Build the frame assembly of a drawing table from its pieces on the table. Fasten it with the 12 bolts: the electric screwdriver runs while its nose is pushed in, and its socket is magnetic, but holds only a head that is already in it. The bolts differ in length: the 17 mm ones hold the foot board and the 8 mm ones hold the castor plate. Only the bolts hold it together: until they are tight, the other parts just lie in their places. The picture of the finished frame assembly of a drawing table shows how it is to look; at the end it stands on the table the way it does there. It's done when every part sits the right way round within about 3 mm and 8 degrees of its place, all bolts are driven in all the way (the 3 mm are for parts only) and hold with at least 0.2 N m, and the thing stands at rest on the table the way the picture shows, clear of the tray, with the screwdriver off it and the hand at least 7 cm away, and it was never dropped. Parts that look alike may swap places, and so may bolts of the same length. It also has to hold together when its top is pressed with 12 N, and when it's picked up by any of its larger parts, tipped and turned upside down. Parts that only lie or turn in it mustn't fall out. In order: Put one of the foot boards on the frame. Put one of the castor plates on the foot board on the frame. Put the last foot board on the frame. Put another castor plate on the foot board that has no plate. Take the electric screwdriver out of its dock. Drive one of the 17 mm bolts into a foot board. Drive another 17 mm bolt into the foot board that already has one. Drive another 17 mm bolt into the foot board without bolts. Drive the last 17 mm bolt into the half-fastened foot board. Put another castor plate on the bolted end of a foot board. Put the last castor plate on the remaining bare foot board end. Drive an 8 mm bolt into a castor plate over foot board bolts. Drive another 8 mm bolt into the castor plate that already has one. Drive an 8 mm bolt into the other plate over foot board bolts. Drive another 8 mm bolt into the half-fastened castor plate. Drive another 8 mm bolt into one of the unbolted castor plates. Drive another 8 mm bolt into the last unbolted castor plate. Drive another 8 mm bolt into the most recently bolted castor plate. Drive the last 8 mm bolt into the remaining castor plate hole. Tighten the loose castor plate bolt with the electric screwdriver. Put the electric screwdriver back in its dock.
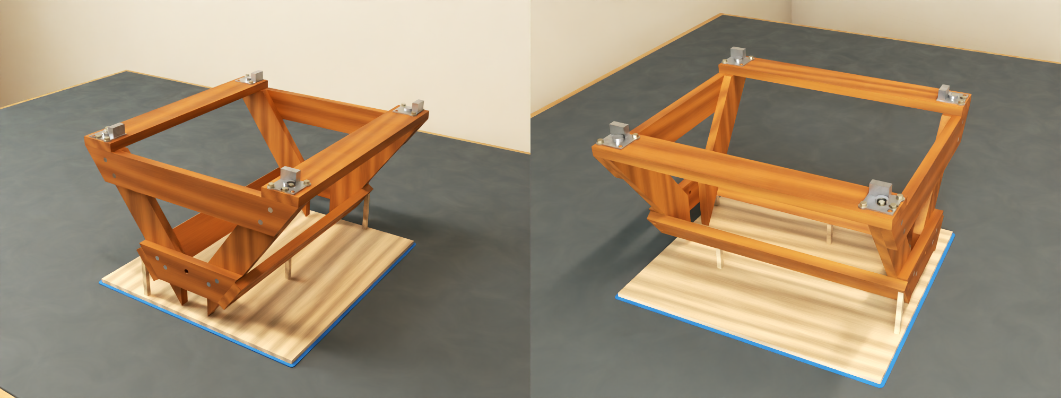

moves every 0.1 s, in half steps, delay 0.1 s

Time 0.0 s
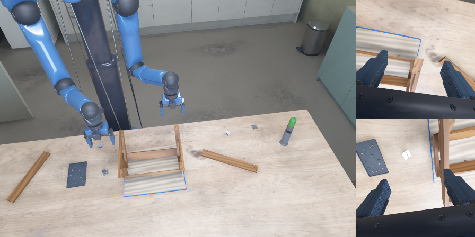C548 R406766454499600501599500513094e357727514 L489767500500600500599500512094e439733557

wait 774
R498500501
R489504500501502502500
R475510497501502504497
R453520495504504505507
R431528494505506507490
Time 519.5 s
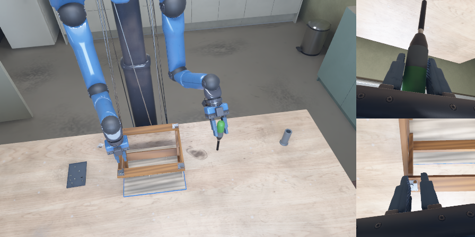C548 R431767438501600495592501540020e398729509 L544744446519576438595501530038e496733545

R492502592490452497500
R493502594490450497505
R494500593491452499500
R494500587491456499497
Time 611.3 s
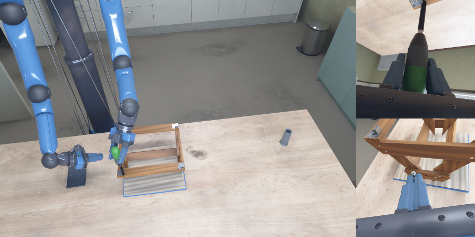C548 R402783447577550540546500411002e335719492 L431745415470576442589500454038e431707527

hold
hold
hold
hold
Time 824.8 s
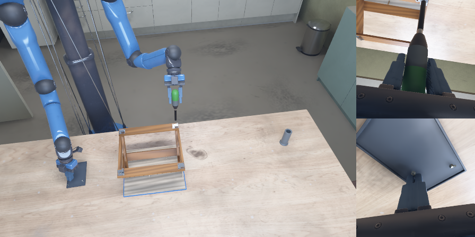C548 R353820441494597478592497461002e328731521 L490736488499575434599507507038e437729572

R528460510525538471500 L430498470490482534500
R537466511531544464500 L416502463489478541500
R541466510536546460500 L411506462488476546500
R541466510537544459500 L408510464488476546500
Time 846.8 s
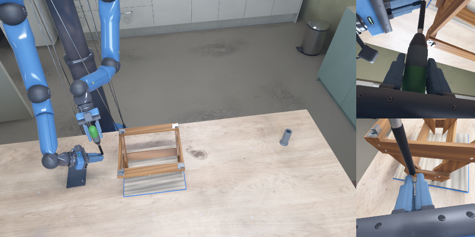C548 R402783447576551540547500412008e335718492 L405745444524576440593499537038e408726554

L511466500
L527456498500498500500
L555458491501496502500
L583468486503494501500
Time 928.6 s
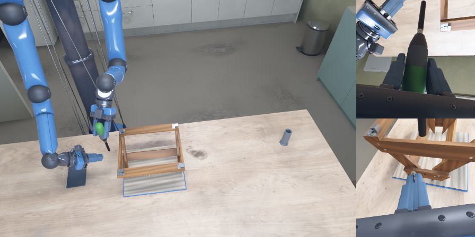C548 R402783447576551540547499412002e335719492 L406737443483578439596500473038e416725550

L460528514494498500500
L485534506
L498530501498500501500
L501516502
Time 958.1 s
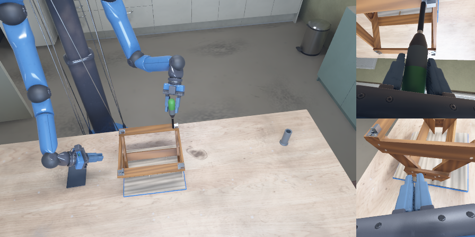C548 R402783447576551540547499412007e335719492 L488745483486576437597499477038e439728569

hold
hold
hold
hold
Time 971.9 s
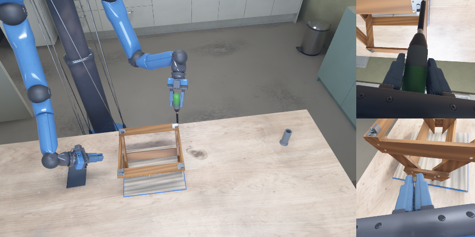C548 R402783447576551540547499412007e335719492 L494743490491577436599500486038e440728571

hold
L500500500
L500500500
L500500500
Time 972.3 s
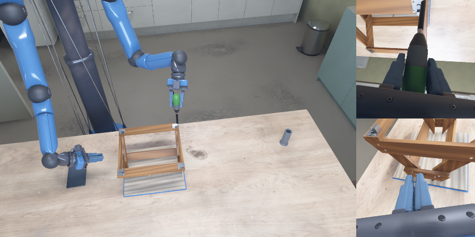C548 R402783447576551540547499412007e335719492 L494743490491577436599500485038e440728571

L499500503
L499500503
hold
hold
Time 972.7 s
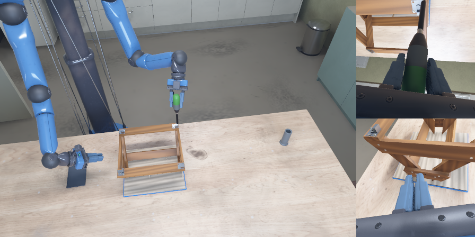C548 R402783447576551540547499412007e335719492 L494743490491576436599500486038e440729572

hold
hold
hold
hold
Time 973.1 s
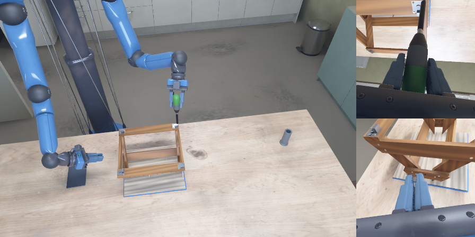C548 R402783447576551540547499412007e335719492 L494743490491577436599500486038e440729572

hold
hold
hold
hold
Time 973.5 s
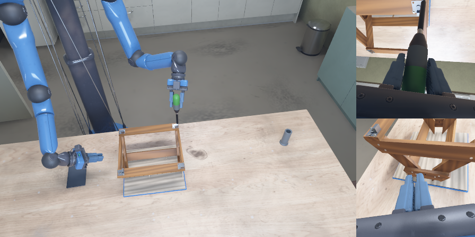C548 R402783447576551540547499412007e335719492 L494744490491577436599500486038e440729572

hold
hold
hold
hold
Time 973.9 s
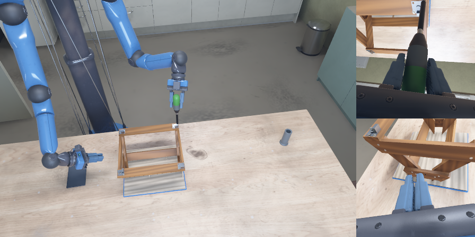C548 R402783447576551540547499412007e335719492 L494744490491577436599500486038e440729572

hold
hold
hold
hold
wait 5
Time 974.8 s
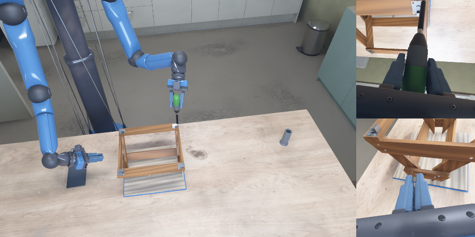C548 R402783447576551540547499412007e335719492 L494744490491577437599500486038e440729572

hold
hold
hold
L498502501
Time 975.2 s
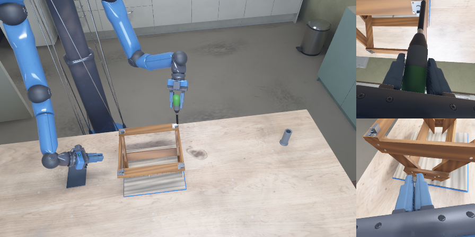C548 R402783447576551540547499412007e335719492 L494744490491577436599500486038e440729572

L498508501
L499510503
hold
L500508500
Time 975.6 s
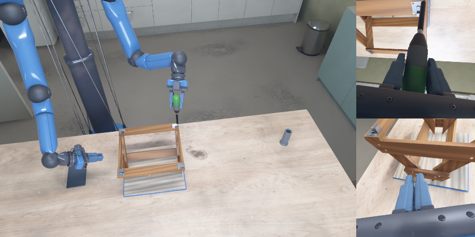C548 R402783447576551540547499412007e335719492 L494744490491576436599499486038e439729572

hold
L500508500
L500508500
hold
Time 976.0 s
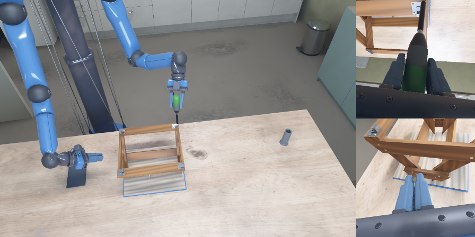C548 R402783447576551540547499412007e335719492 L494744490491576436599500486038e440729572

L500508500
hold
hold
hold
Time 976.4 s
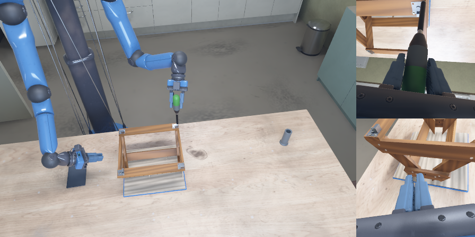C548 R402783447576551540547499412007e335719492 L494745490491576436599500486038e440729572

L498508501
hold
hold
hold
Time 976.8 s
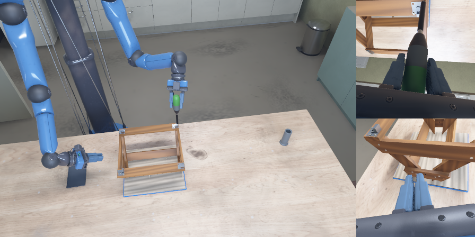C548 R402783447576551540547499412007e335719492 L494745490491576436599499486038e439729572

hold
hold
hold
hold
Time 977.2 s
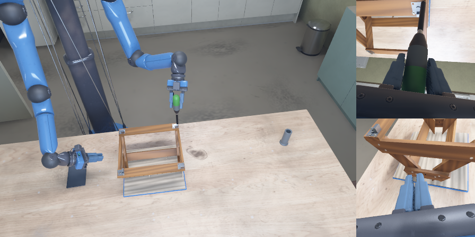C548 R402783447576551540547499412007e335719492 L494745490491576436599500486038e439729572

L500508500
hold
hold
hold
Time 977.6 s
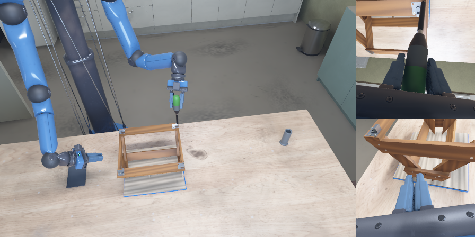C548 R402783447576551540547499412007e335719492 L494745490491576436599500486038e439729572

hold
L498508501
hold
hold
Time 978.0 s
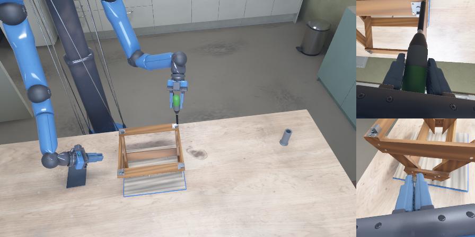C548 R402783447576551540547499412007e335719492 L494745490491576436599499486038e439729572

hold
hold
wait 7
L500500500
L500490500
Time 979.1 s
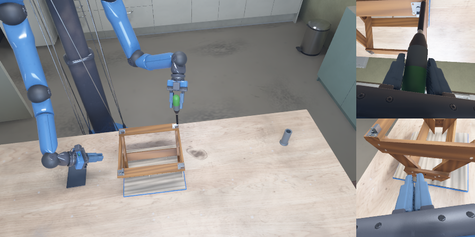C548 R402783447576551540547499412007e335719492 L494744490491576436599500486038e439729572

L498482501
L498468501
L498456501
L498450501
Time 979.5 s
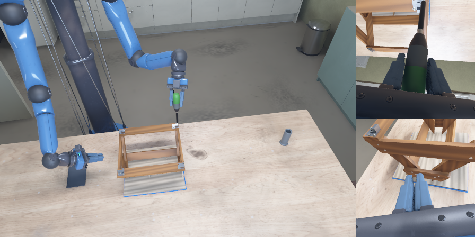C548 R402783447576551540547499412007e335719492 L494738489491577436599500486038e441728570

L499460503
L498474501
L500486500
hold
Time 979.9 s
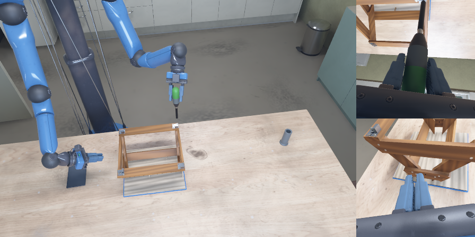C548 R402783447576551540547499412007e335719492 L494732489491577436599500486038e443727569

hold
hold
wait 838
R500498500 L501498502500498500500
R500490500502498499500 L508494503500494500500
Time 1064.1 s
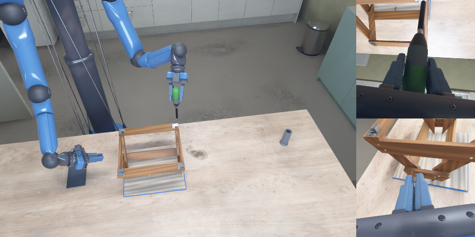C548 R402783447576551540547499412007e335719492 L494733490491577436599500486038e443727569

R499476503504498499500 L519492505503488501500
R499456503506498498500 L543504511503474503500
R500436504506498498500 L565520517505462502500
R501418504506498498500 L583532523504450500500
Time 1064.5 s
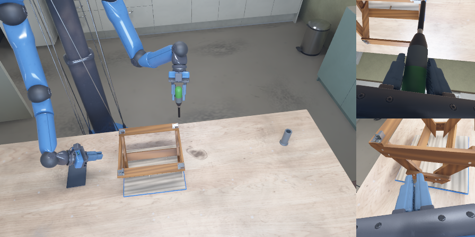C548 R402776447576549542548501412007e334720495 L501733491499578437600501500038e445726569

R499408503 L595538526503442501500
R499404503499498498500 L601542530500440500500
R500406500497500499500 L602540532499438498500
R500418500496502501500 L602536532499440498500
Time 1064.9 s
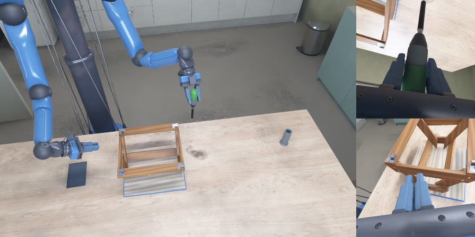C548 R402754447576549543548501412007e333723498 L525744497528579445588502547038e446726570

R500430500494502502500 L602534534499442498500
R502450499 L602534534499442496500
R502470499498500501500 L600534533500444496500
R500486500 L588530531500450496500
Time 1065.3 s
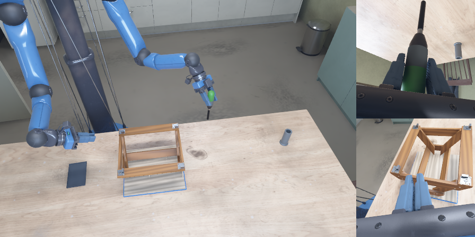C548 R402743447576552540547499412007e333723499 L544751503547578459564501577038e452723567

L571524527500458494500
L549516521500472496500
L529508512501484497500
L511500506499492498500
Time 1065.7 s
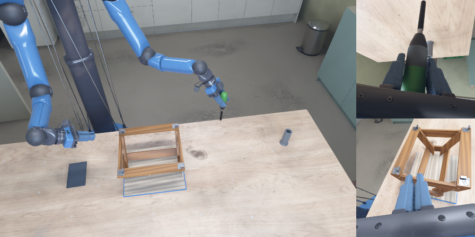C548 R403743447576552540547499412007e333723499 L559757508559577474541499591038e457720565

hold
hold
hold
L500498500
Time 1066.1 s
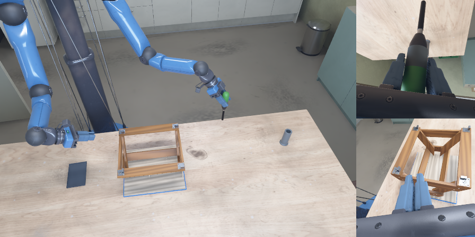C548 R403743447576552540547499412007e333723499 L560757509559577475540500592038e457720565

hold
B502503500
B506508500
L501498502 B511515500
B515521500
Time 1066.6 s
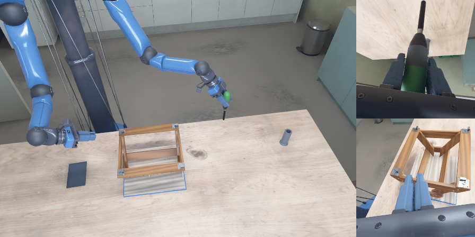C548 R406742446576552540547499412007e337723498 L563756508560576475540500592038e461720564

B519526500
B523530500
B526535500
B528538500
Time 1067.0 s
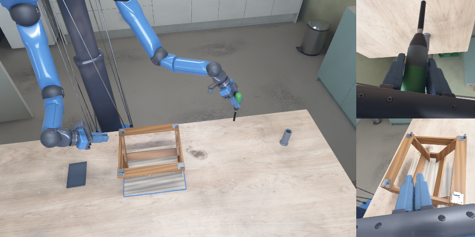C548 R426743443576552540547499412007e354723496 L583757505559577475540500592038e477720562

B530541500
B532543500
B533545500
B533545500
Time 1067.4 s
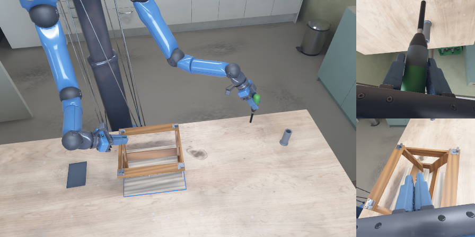C548 R449742440576552540547499412007e377723492 L606757501559577475540500592038e500720558

B532544500
B532543500
B530541500
B528538500
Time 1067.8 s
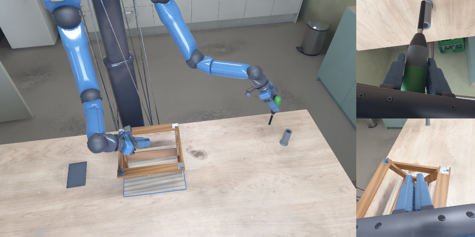C548 R473743436575552540547499412007e401723488 L630757498559577475540500592038e524720554

B525535500
B523531501
B519526501
B515520500
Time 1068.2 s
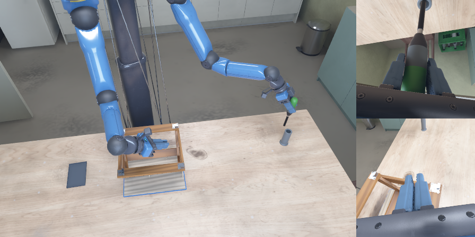C548 R489743434575552540547499412007e418723486 L646758496559577475539500592038e541720552

B511515499
B507509500
hold
hold
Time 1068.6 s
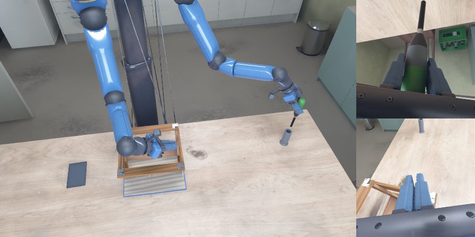C548 R493743433575552540547499412007e423723485 L650757495559577475539500592038e546720551

hold
hold
hold
hold
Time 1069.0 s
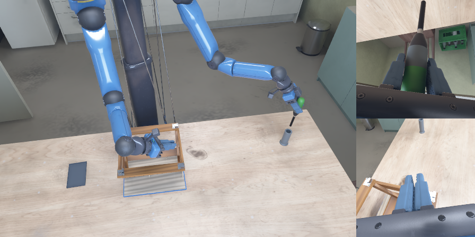C548 R492742433576552540547499412007e423723485 L649757495559577475539500592038e546720551

hold
hold
hold
hold
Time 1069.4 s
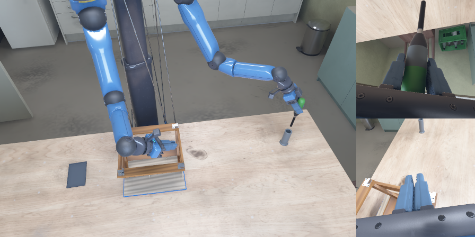C548 R492743433575552540547499412007e423723485 L649757495559577475539500592038e546720551

hold
hold
hold
hold
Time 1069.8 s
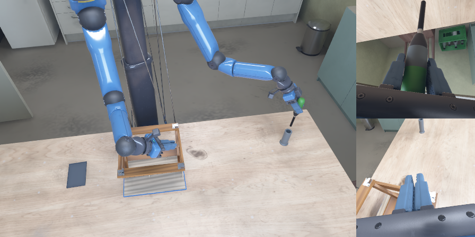C548 R492743433576552540547499412007e423723485 L649757495559577475539500592038e546720551

hold
hold
hold
hold
hold
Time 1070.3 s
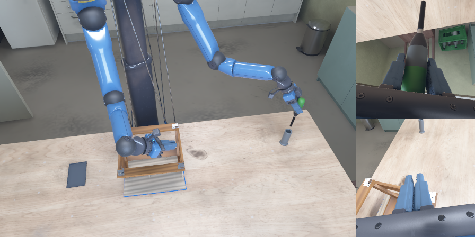C548 R492743433576552540547499412007e423723485 L649757495559577475539500592038e546720551

hold
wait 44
L498500501
L497506499
L497516497
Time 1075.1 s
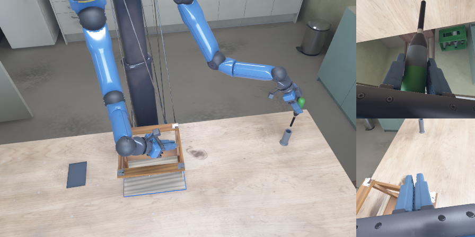C548 R492743433576552540547499412007e423723485 L649758495559577475539500592038e546720551

L497530499
L498534501
L498526501
L500512500
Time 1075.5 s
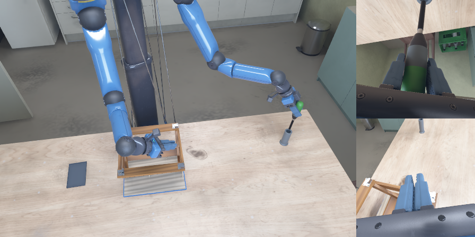C548 R492743433576552540547499412007e423723485 L649764494559577475539500592038e546720551

L498502501
L498498501
hold
hold
hold
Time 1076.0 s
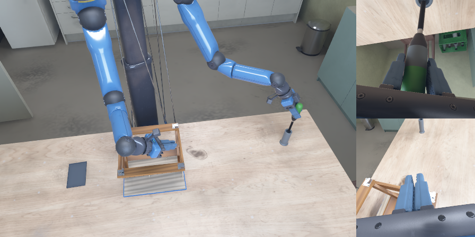C548 R492743433576552540547499412007e423723485 L649765494559577475539500592038e546720551

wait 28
L498504501
L497514503
L497528503
L499540503
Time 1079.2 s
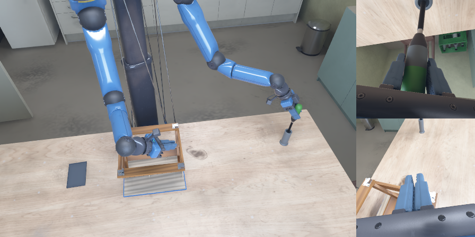C548 R492743433576552540547499412007e423723485 L649769495559577475540500592038e546720551

L498546501
L498548501
L498550501
L498548501
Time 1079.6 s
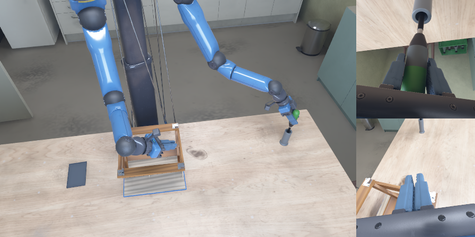C548 R492743433576552540547499412007e423723485 L649782495559577475539500592038e547719550

L498540501
L498530501
L498522501
L498516501
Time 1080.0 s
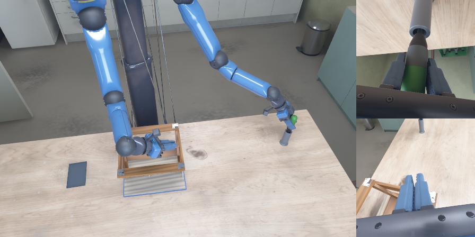C548 R492743433576552540547499412007e423723485 L649789495559576475539500592038e549718549

L498512501
L498510501
L498506501
hold
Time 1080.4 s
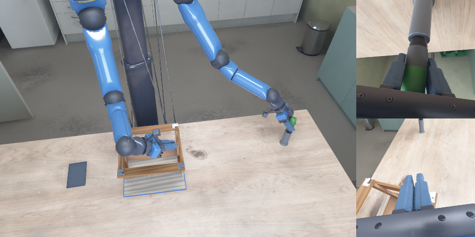C548 R492743433576552540547499412007e423723485 L649792495559576475540500592038e550717548

hold
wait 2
L498500501500500500528
hold
hold
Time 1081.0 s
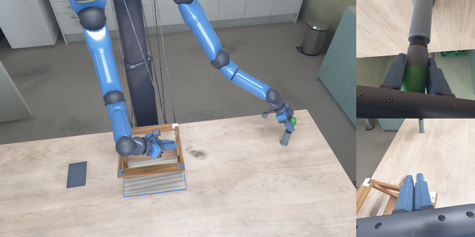C548 R492743433576552540547499412007e423723485 L649792494560576474540500592040e550717548

hold
hold
hold
hold
